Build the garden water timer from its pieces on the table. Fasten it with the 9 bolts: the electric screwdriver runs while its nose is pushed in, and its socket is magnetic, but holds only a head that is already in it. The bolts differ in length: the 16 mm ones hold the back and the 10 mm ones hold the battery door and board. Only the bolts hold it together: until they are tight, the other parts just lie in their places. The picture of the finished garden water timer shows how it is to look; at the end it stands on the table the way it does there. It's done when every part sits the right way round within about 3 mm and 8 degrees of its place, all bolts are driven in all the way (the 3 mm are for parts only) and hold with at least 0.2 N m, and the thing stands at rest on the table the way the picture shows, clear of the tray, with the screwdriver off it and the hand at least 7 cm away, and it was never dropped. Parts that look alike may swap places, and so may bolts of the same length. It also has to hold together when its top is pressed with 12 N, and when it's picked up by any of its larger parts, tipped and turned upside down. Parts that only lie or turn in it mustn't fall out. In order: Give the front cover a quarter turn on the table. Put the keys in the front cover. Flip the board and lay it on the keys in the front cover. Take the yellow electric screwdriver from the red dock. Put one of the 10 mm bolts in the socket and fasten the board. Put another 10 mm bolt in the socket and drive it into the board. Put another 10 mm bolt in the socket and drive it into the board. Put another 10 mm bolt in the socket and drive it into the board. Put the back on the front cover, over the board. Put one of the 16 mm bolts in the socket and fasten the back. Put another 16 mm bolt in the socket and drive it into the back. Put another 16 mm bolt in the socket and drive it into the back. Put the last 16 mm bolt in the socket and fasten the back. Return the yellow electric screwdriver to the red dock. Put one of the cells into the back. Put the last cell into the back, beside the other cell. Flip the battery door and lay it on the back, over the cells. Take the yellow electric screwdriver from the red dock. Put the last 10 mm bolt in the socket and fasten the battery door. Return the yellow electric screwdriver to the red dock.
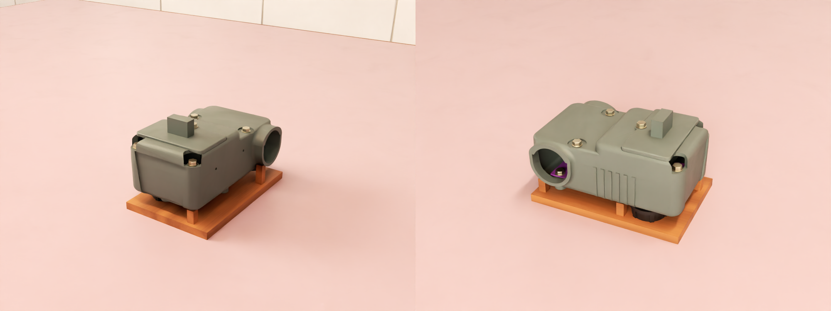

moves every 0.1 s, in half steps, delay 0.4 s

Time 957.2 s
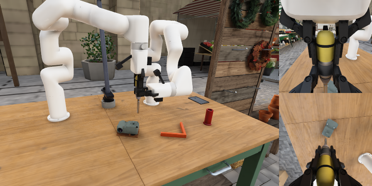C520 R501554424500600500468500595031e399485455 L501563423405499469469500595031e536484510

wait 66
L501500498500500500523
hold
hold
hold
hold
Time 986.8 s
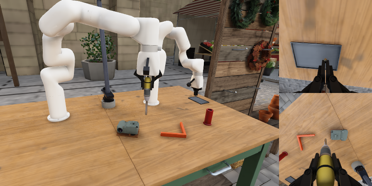C520 R512556423500600500401500515031e408490449 L624610556503600495453506588002e545483536

L442486410501518513500
L436490410500518515500e461502485
L434496409499516517500
L435498407500514520500
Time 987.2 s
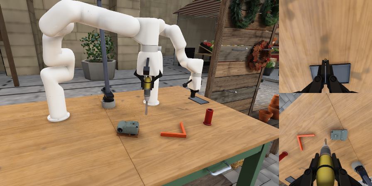C520 R512556423500600500401500515031e408490449 L611608537497600496467503594002e532481532

L434498405500514522500
L435494407500514522500
L436492410497514523500
L436490410499514523500
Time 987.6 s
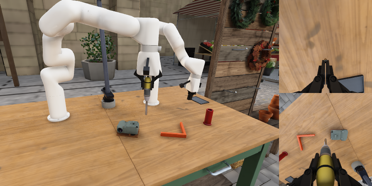C520 R512556423500600500401500515031e408490449 L596606516485599499480498598002e522481529

L437488413498512525500
L433488413499510528500
L435490414498510530500
L433492411498510530500
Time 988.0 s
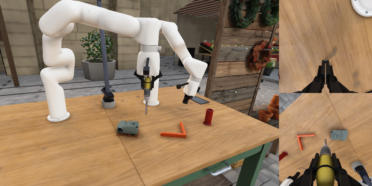C520 R512556423500600500401500515031e408490449 L584605498472596501490496599002e523481529

L436494410498508530500
L436494410499508532500
L437490408499508534500
L433488407500506537500e583528459
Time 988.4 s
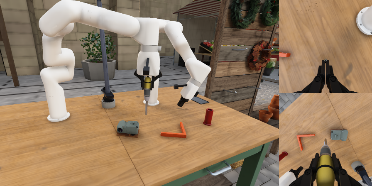C520 R512556423500600500401500515031e408490449 L570603480455589504499495600002e530481526

L434488405500506537500
L439492407500504537500
L438492406501504539500
L434494415502504542500
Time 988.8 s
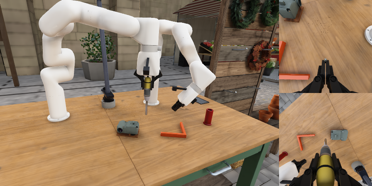C520 R512556423500600500401500515031e408490449 L556601462437577508507496600002e544484519

L434492415502502542500
L431492416504502541500
L438496430503502534500
L445500451502500527500
